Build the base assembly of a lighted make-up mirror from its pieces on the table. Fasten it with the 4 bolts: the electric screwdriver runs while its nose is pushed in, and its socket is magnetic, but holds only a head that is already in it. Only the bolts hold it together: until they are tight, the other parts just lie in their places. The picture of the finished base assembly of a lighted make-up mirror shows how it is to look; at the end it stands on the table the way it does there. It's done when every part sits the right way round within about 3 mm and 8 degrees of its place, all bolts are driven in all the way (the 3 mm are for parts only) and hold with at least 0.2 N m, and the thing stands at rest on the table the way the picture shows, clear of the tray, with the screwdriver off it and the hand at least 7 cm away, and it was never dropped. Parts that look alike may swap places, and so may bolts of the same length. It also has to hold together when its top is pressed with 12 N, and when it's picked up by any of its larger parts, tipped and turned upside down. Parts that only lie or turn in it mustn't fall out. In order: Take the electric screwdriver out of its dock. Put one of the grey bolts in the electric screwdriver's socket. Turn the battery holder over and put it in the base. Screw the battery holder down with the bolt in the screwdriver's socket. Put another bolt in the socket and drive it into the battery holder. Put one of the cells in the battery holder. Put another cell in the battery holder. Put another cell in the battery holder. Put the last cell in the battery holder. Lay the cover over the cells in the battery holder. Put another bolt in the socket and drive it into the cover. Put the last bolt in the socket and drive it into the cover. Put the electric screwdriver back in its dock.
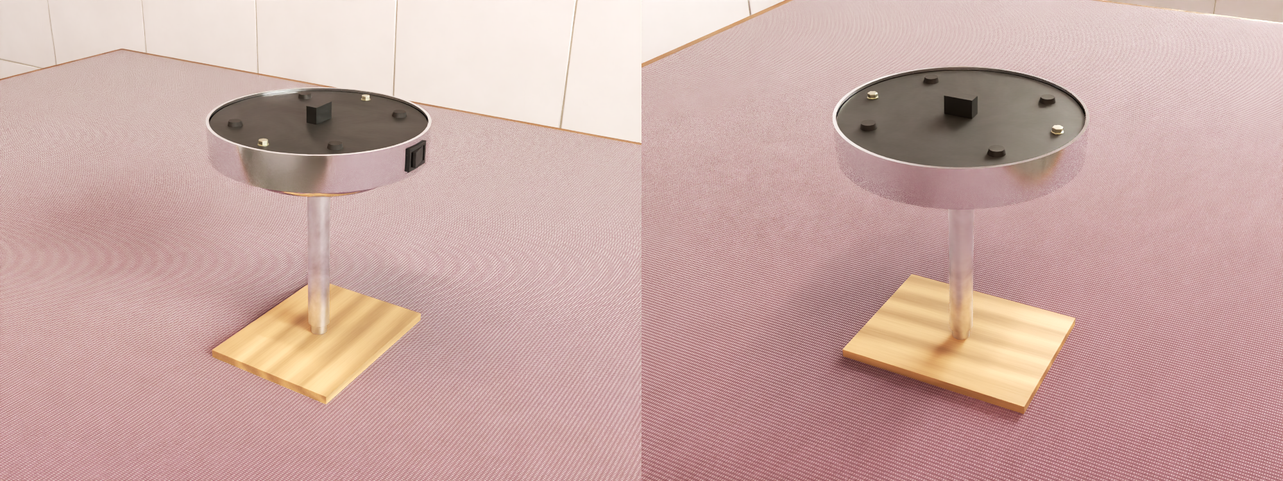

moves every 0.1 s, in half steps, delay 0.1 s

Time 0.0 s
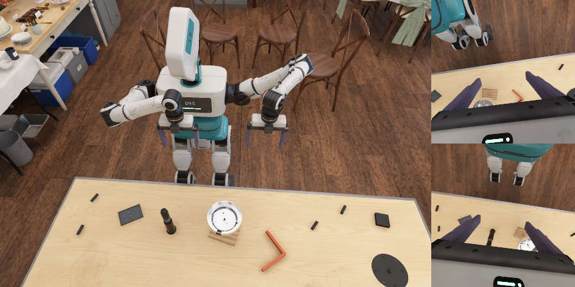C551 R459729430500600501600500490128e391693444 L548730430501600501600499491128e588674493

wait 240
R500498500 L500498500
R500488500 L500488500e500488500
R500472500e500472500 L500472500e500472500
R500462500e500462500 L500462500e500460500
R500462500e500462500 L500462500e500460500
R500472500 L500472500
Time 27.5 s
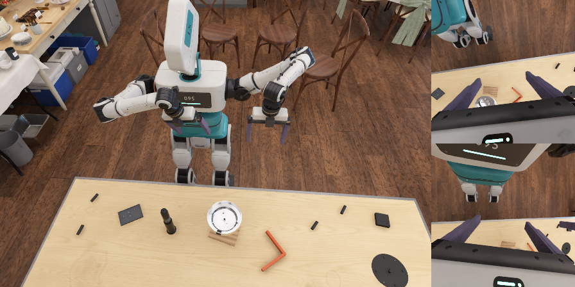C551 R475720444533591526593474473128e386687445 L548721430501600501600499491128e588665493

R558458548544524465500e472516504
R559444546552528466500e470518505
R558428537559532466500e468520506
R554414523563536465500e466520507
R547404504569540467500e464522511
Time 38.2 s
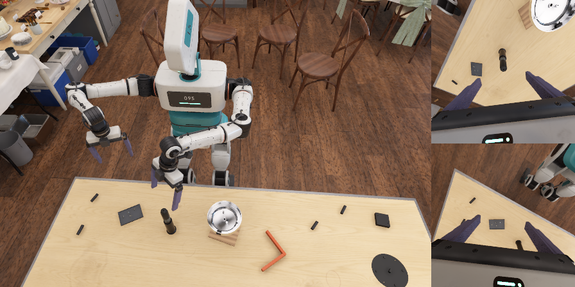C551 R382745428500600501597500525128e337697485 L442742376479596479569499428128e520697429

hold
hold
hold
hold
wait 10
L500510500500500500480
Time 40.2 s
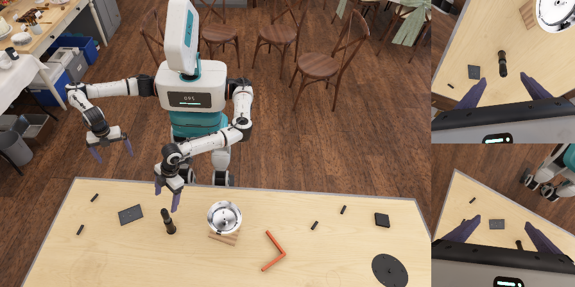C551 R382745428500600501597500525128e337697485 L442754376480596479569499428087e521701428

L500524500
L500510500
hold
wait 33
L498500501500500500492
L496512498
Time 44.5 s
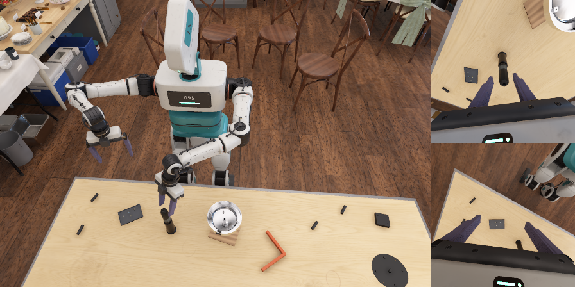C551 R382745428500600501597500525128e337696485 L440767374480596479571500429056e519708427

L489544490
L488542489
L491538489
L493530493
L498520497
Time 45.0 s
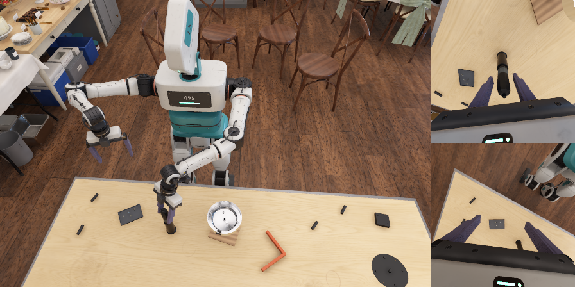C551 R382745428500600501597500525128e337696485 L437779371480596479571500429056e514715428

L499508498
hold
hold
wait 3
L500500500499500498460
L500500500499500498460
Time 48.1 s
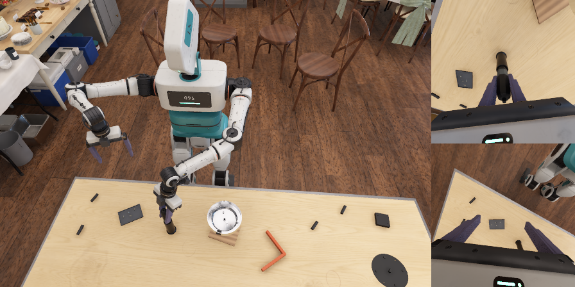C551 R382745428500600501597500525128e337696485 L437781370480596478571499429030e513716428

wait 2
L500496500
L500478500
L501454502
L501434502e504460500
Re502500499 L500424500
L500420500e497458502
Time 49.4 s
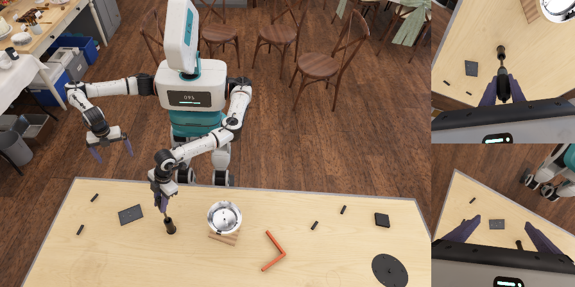C551 R382745428500600501597500525128e337695485 L437753370480596479571499429030e512702429

L498486501
hold
L501498502
hold
hold
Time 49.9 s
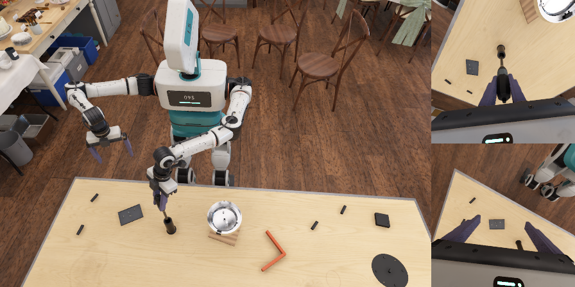C551 R382745428500600501597500525128e337695485 L437750370480596478571499429030e511700430

L500498500
hold
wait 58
R494510501501498502485 L510494505
R480530505 L529488517500498500500
R467554511500494500460 L554480530501496502500
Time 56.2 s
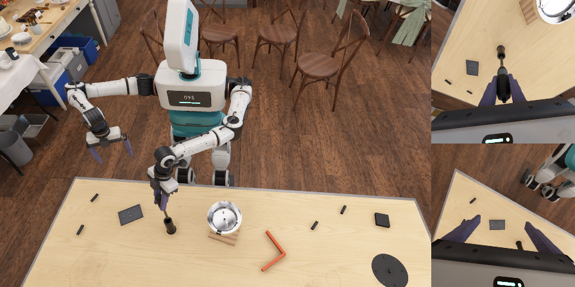C551 R381747428499600502597500526128e337696485 L438750371480596478571498430030e512700429

R456570516500492500500 L575474541501496502500
R447578514500490500461 L586468548502496499500
R441582511500490500500 L588468551502496499500e599482511
R437582513498490501469 L587468552502494499500
R436580519498490501500 L588468554502494499500
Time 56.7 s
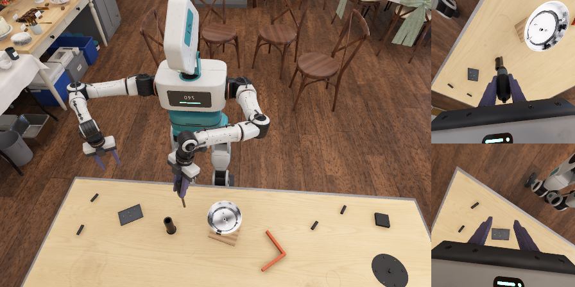C551 R367767432500600502594500534051e332705495 L460742383481595477574499433030e538697429

R443574519500492500476 L588468554502496499500
R453566515500494500500 L591468552502496499500
R462550512498494501493 L592468549504494500500
R470534509498494501500 L590470550502494499500e579490543
R483520506 L588470551502496499500
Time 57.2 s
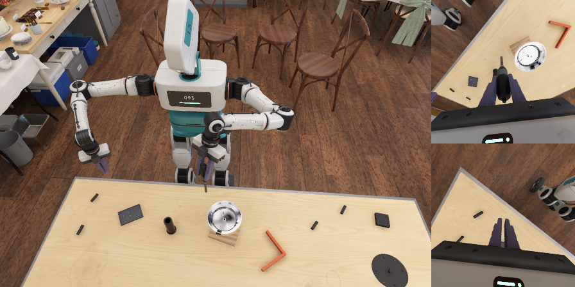C551 R354785436500600502591500541008e330711506 L484734397482596477577499437030e562696437

R492508503 L589470553502496499500
L591470552502494499500
L592468553502494499500
L587470549502496499500
L575474541502496499500
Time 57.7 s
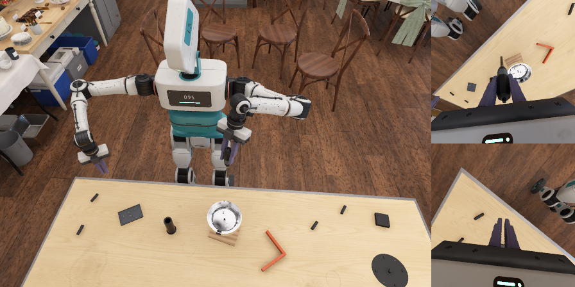C551 R352786436500600501591500542008e330711507 L509726411483595475580499441030e582696452

L557480531
L542484521502498499500
L525490513
hold
hold
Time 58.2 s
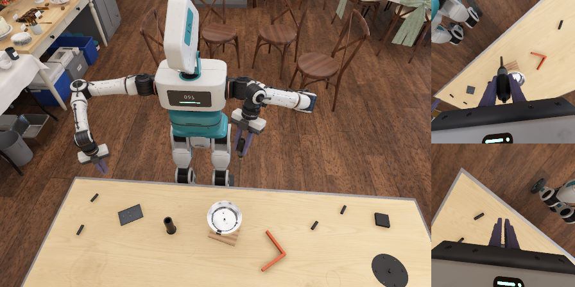C551 R352786436499600501591500541008e330711507 L521723417484596476582499442030e591697463

L500498500
hold
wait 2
B500500501
R504500495 L504498502500498500500 B500500508
R511500484500496500500 L514498508500496500500 B500500519
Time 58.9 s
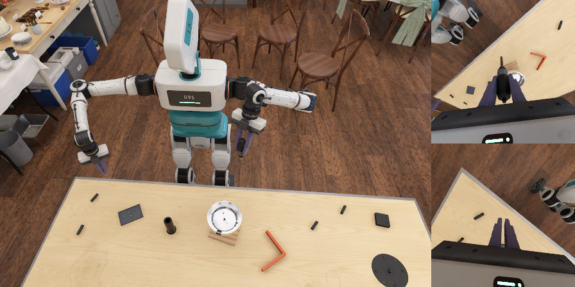C551 R353786436499600501591500542008e330710507 L521723418484596476582499443030e591697463

R523500472501492502500 L527498514500492500500 B500500532
R532500464501490502500 L535500518500490500500 B500500543
R536500463500490500500 L535500523500490500500 B500500553
R535498469500492500500e514490458 L529498524500492500500 B500500561
R531498474500492500500 L525496522500492500500 B500500567
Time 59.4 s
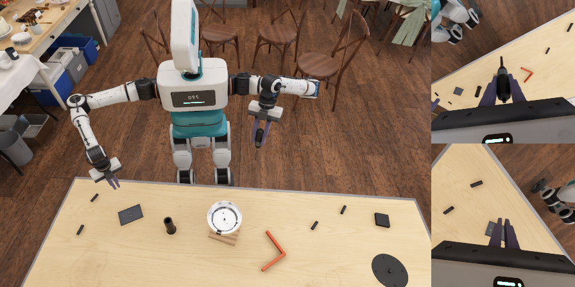C551 R376787412499600502579500561008e336710479 L544723432491596473593499463030e601699486

R528500480498492501500 L522498520500492500500 B500500572
R524502485 L515500517 B500500575
R517500489499496498500 L508498514500496500500 B500500576
R508500495 L505498508 B500500575
L501498502 B500500572
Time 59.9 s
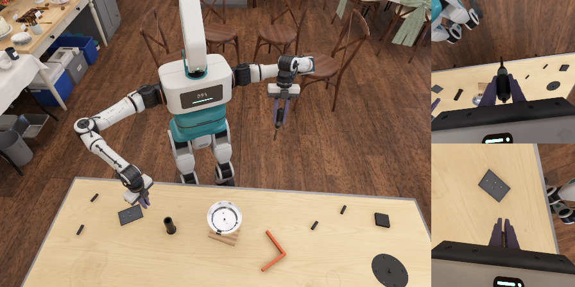C551 R417786387499600501554500584008e358709438 L569723462500596471600499496030e606700531

R493500504498502501500 L497498495502502499500 B500500567
R483500506498504501500 L493498488502504499500 B500500560
R473500505500506500500 L491498482500504500500 B500500551
R465500505500506500500 L489498474500506500500 B500500541
R460500508500508500500 L488498470500508500500 B500500530
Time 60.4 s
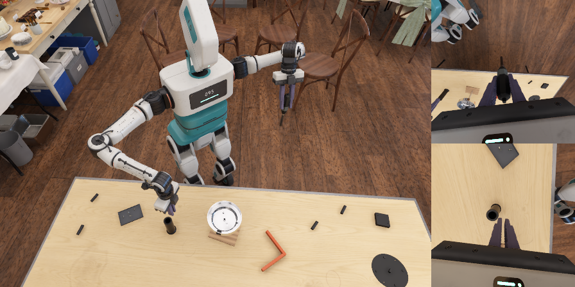C551 R445786380498600500537500593008e380709416 L579723484506596472599499516030e601700562

R455500507500510500500 L485498465500510500500 B500500519
R450500507500510500500 L485498460500510500500 B502500506
R444500509502510499500 L483498457500510500500 B511500491
R439502512502512499500 L482498452500512500500e502488461 B525499475
R439504512500512500500e453510546 L482500448500514500500 B540499463
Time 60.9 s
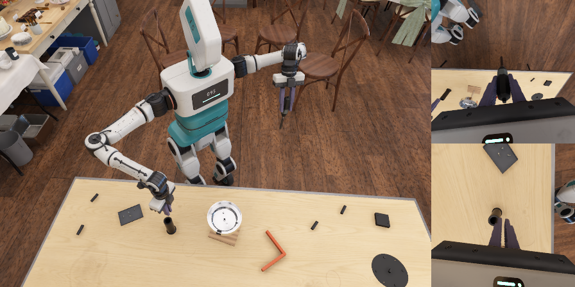C551 R437786380498600500543500590008e376710417 L578722474504596472600499509030e601698557

R446502512500512500500 L482500452500512500500 B549498456
R464500513500508500500 L487500468500508500500 B549498456
R482502509 B542499463
R504498500 L503496508497498499500 B528499474
R526498489500494500500 L513496525497494499500 B512500488
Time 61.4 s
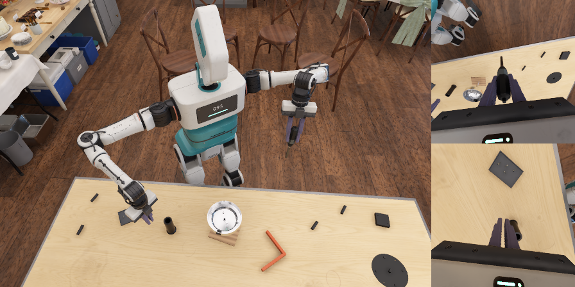C551 R419787369499600501562500579008e367711423 L578723429497596472599499487030e617695508

R534498486500492500500 L515494531498492501500 B501500488
R516496495 L505494520 B497500475
R479500508500504500500 L488498489500504500500 B498500456
R452504521500510500500 L471498464502510499500 B500500444
R451502528500510500500 L469498465502510499500 B501500440
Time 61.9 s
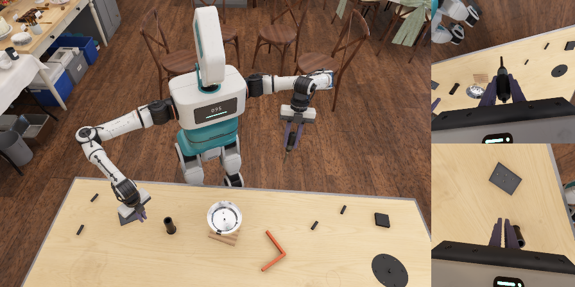C551 R408786375498600501569500572008e363711428 L571723421494596472597499478030e619695496

R472498520500506500500 L481498481499508498500 B501500444
R496498505 L499498498497502499500 B500500454
R519500486500496500500 L516500514498496501500 B500500470
R538500467500490500500 L531500528501490502500 B500500488
R549498458500488500500 L542498533501486502500
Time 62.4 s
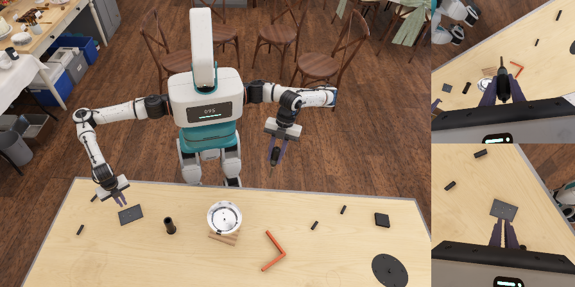C551 R386787391499600501581500559008e350711457 L555723405490596473592499460030e614695467

R546498464500490500500 L537498529500488500500
R528500480500492500500 L522498520
R509502492
R502500496 L502498503500498500500
R502500499
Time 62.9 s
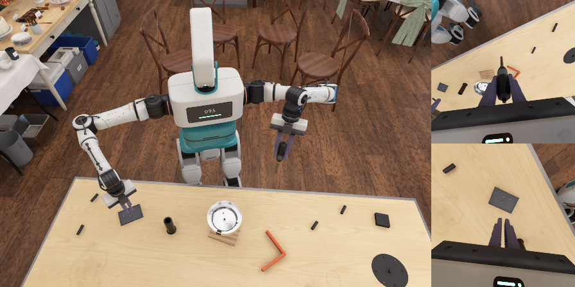C551 R394786384499600501576500564008e354711446 L561723411491596473594499466030e617697474

L500498500500500500500
hold
L500498500
R500500500 L500498500
hold
hold
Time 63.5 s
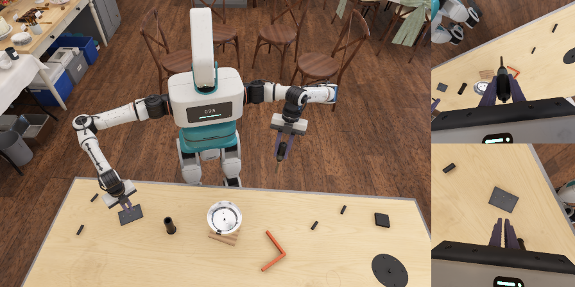C551 R394786384499600501577500564008e354711446 L562723411491596473594499467030e617697474

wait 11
R500502500
R496522500
R491550501
R487568501500502500500
R482576502
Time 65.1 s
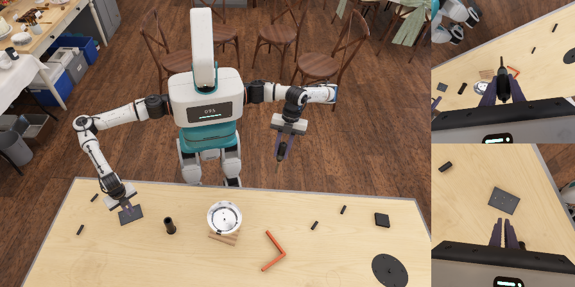C551 R393794384499600501577500564008e354712446 L561723411491596473594499467030e617697474

R485564502500502500500
R492544503
R498524504
hold
hold
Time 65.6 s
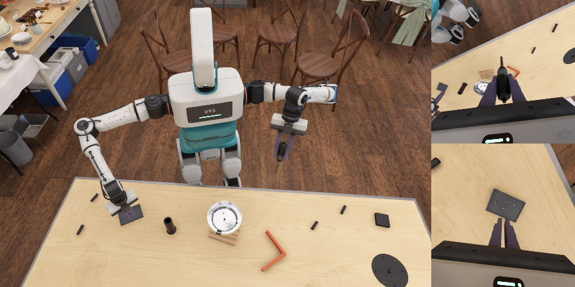C551 R391807385499600502577500563008e354714444 L562723411491596473594499467030e617697474

hold
hold
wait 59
R501490502500490500500
R504470507500474500500
R508450509499454498500
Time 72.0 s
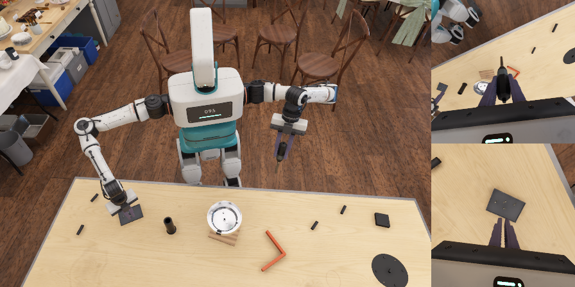C551 R391806385499600502575500566008e354714445 L561723411491596473594499467030e617697474

R507436512500436500500
R507426512500426500500
R508426514502424499500
R508426516502422499500
R506424517500422500500
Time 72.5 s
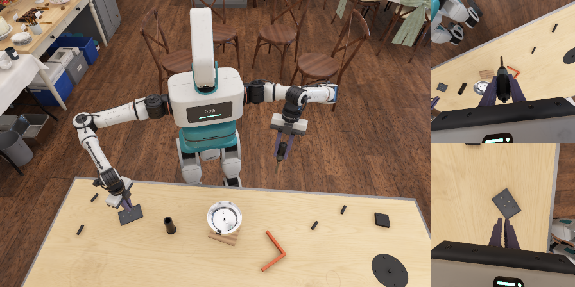C551 R392788388499600500526500597008e352712450 L561723411491596473594499467030e617697474

R506428517500428500500
R507436515501436502500
R506450510501450502500
R506464506502464499500
R504478502502478499500
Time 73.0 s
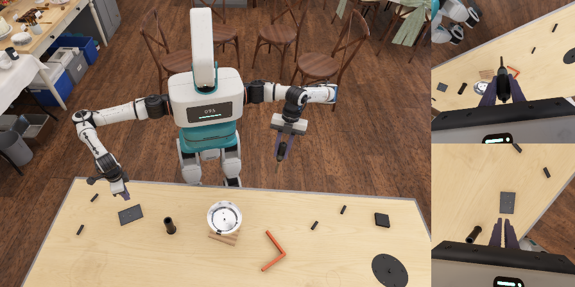C551 R394770392498600499464500593008e351710452 L562723411491596473594499467030e617697474

hold
hold
hold
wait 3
B500500501
R505500497 L503498505 B500500508
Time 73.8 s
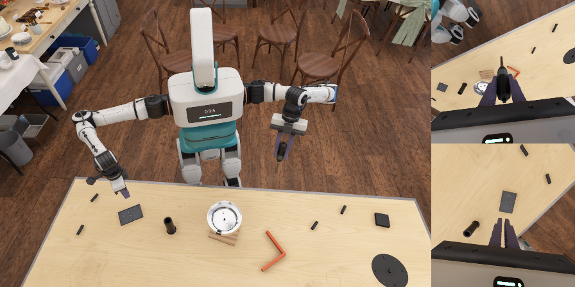C551 R394767392499600500455500589008e352710452 L561723411491596473594499467030e617697474

R514500489500496500500 L512498511500496500500 B500500519
R527500479500492500500 L522498520500492500500 B500500530
R535500476500490500500e514490463 L526498526500492500500 B500500541
R537500477498490501500 L525498529500492500500 B500500551
R538498478498492501500 L523500530500490500500 B500500559
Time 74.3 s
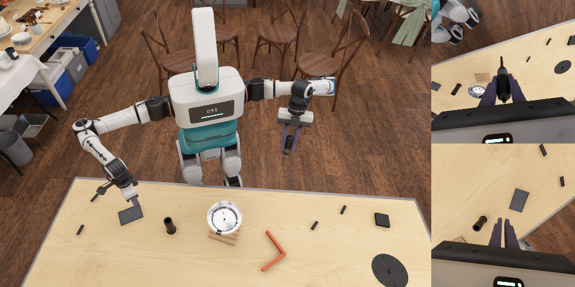C551 R409767381499600500444499583008e359709435 L572723422495596472598499479030e620697491

R536500482500492500500 L520500528500492500500 B500500566
R531500485500492500500 L515498524500494500500 B500500571
R525500491e517490482 L511498521500494500500 B500500575
R520498495499496498500 L507498519500494500500e498508513 B500500577
R515498498 L503498512 B500500577
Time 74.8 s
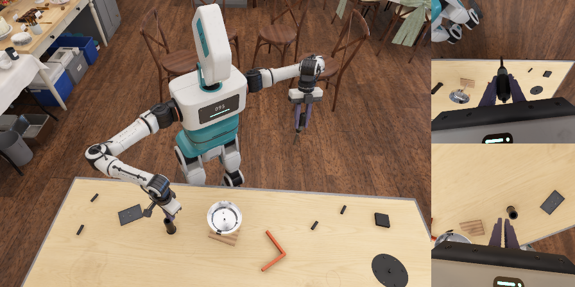C551 R451767364499600500420499560008e386707398 L592723455505596471599499512030e616699535

L500498504 B500500575
R497498499 L499496498 B500500572
R488500500498502501500 L497498492 B500500567
R483500499500504500500 L498498485500504500500 B500500559
R476500499500506500500 L499500479500506500500 B500500551
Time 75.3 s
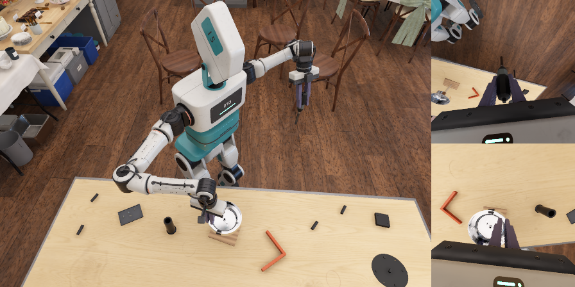C551 R491767360499600499406500535008e418708375 L600723488513596474591499540030e601700570

R467500497500506500500 L498498473500506500500 B500500542
R462500495500506500500 L497498469500508500500 B500500531
R456502494500508500500 L498498463500510500500 B500500520
R454502494500510500500 L498498459500510500500
R451500493500510500500 L498498459500510500500 B500500497
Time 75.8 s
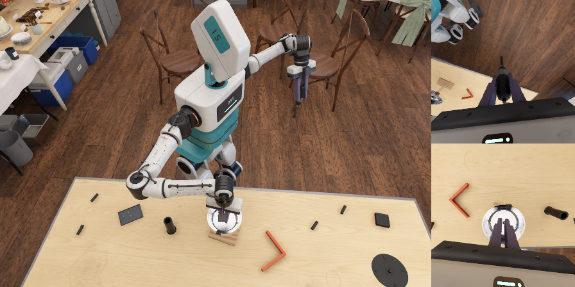C551 R502767361499600499404499527008e429708370 L600723498514596475588499547030e593699581

R449500494500510500500 L498498459500510500500 B501500486
R450500496500510500500 L497498457499510498500e512488467 B502500475
R454500498500510500500 L495498458499510498500 B503500465
R457500499502510499500 L493496462500508500500 B504500456
R458500500500510500500 L492496465500508500500 B504500448
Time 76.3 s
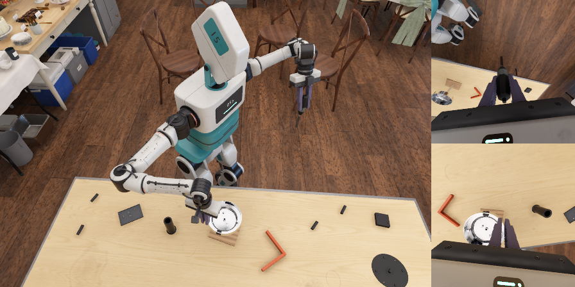C551 R480767360499600499409500542008e409711380 L599723478510596473595499532030e603696563

R460502504500508500500 L493500469500508500500 B505500440
R464500506500506500500 L492498472499508498500 B505499433
R468500506501506502500 L490498473499506498500 B505499428
R474500507501506502500e487510517 L489498479500504500500 B506500425
R481500507500504500500 L492498486500504500500e500494488 B506500423
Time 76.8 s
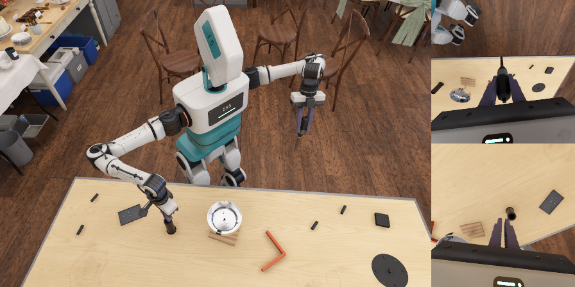C551 R439767365499600499427500568008e379711408 L589723441502596471600499502030e617695523

R490498506500502500500e495506510 L496498493 B506500422
R492500505500502500500 L495498496 B506499422
B506499424
R502498496 L501496502 B506500428
R510500494500498500500 L507498507 B505500433
